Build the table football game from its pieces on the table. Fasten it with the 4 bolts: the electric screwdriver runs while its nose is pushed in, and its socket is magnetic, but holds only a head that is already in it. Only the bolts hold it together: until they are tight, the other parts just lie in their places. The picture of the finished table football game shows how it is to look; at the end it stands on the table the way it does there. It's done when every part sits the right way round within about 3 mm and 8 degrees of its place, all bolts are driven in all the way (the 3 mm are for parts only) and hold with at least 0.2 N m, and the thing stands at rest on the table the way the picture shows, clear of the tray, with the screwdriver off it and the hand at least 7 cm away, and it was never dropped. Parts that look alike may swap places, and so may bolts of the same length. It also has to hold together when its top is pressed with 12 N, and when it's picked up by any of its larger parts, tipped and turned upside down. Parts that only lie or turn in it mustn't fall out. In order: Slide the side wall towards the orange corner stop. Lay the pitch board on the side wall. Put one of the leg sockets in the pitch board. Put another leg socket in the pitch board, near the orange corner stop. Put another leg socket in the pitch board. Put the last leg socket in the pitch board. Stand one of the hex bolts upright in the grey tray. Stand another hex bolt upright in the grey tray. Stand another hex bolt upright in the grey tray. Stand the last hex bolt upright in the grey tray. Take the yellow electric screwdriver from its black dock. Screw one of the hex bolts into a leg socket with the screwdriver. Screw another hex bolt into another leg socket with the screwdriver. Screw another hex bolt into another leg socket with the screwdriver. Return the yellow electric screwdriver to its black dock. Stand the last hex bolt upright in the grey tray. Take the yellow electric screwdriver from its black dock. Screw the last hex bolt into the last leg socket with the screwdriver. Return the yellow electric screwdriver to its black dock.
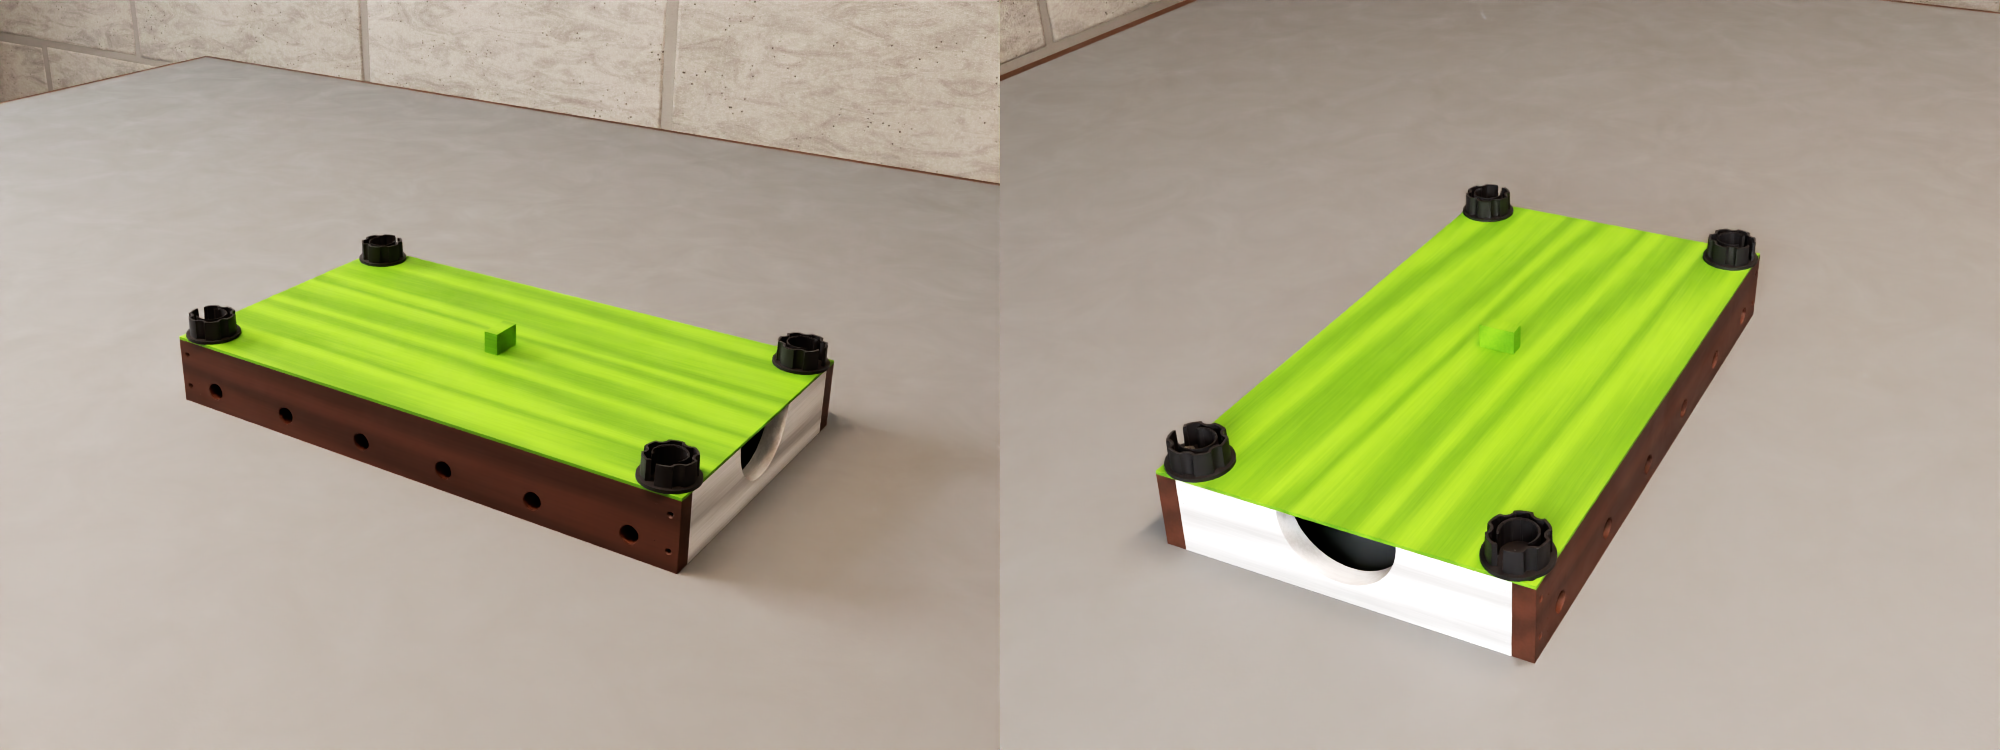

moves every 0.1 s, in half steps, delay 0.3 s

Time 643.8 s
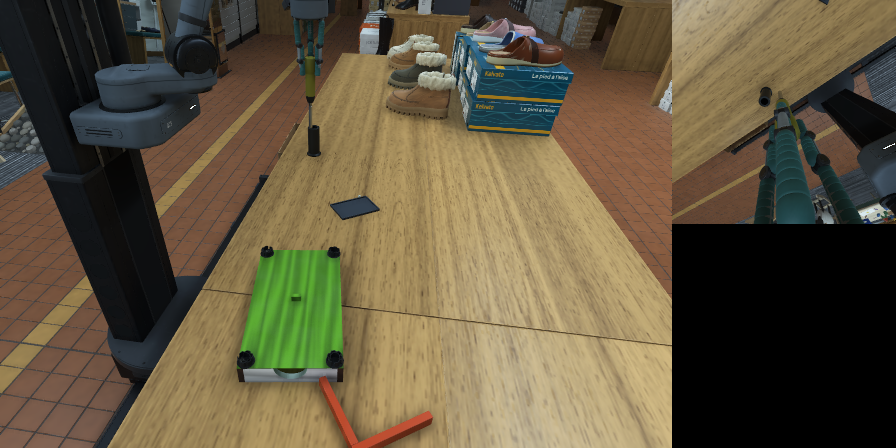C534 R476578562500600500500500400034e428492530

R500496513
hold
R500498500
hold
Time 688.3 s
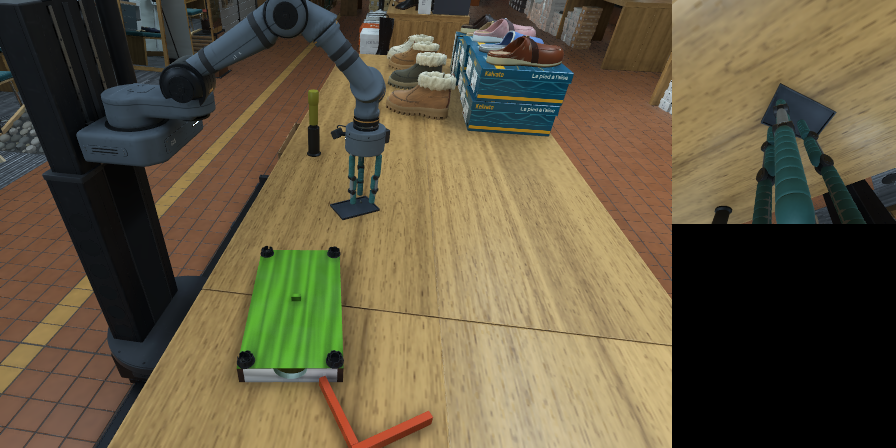C534 R514645495500600500512500401042e469533497

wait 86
R500494500500504500500
R500488500500510500500
R500488500500526500500
R500494500500542500500
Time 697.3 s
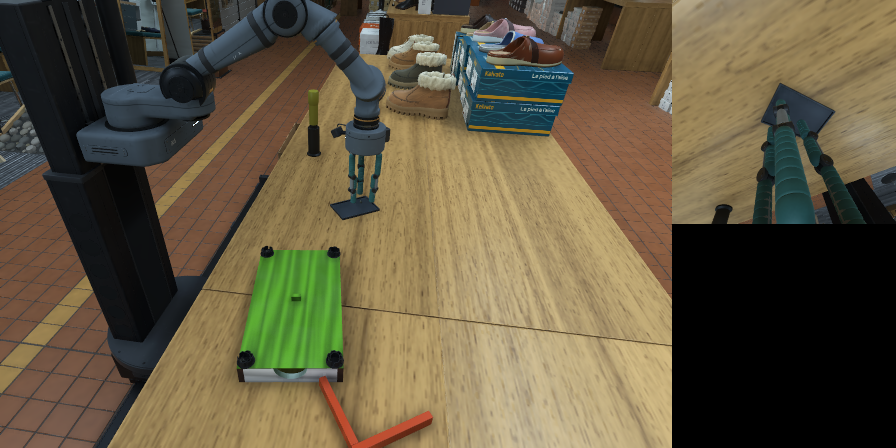C534 R514644495500600500512500401042e468532497

R499500502500556500500
R499500504500564500500
R499500504500566500500
R499500504500568500500
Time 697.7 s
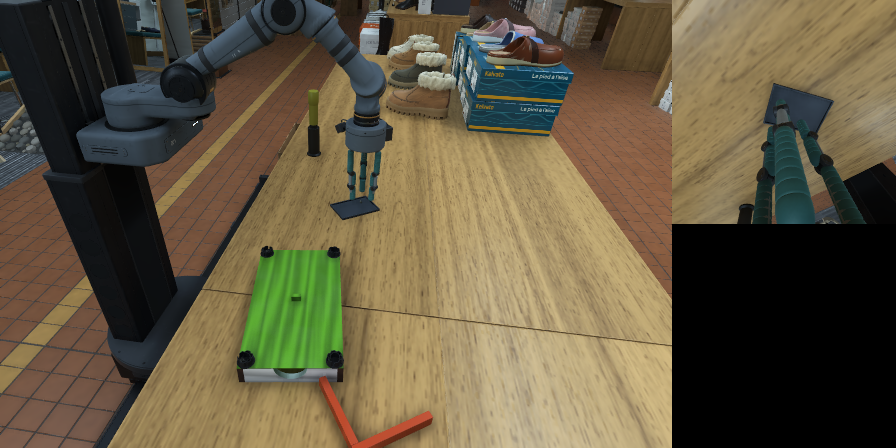C534 R514642495500600500488500401042e468531497

R499502504500564500500
R499502504500558500500
R499504504500542500500
R499508504500526500500
